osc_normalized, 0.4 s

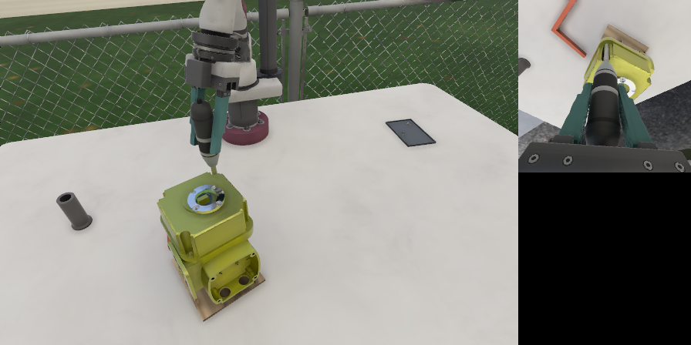R 436 -133 274, 20 -25 -95, 73 68 -3, 35. Camera 866 -125 561, -74 15 -65, 22 97 -4

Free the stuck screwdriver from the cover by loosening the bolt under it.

[0.000, 0.000, 0.000, 0.000, 0.000, 0.000, 0.36]
